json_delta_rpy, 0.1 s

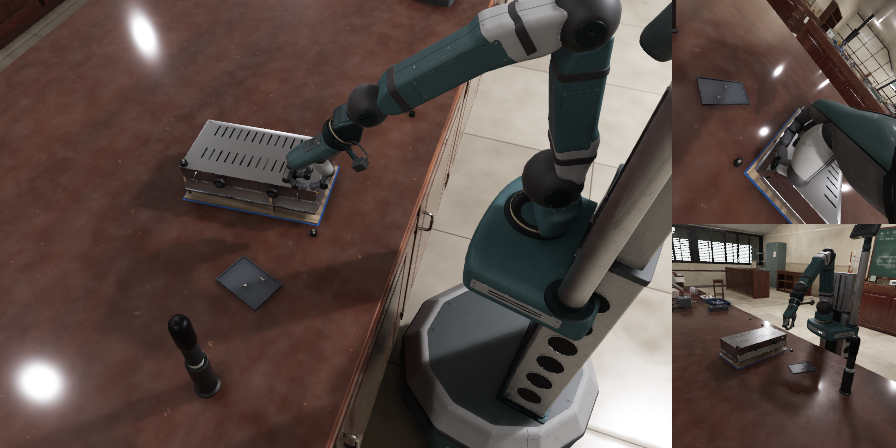R 473 239 123, 0 0 -100, 88 47 0, 0, tips 18 36 106, 19 55 107, 7 44 71. Base. Camera 13 847 944, 34 -53 -78, -84 -53 -1

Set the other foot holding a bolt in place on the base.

{"arm": {"position": {"x": -0.8, "y": -0.4, "z": 1.8}, "grip": 0.14, "thumb": {"thumb_x": 0.0, "thumb_y": -1.0, "thumb_z": -1.8}, "middle": {"middle_x": -1.0, "middle_y": 1.0, "middle_z": 1.0}}}
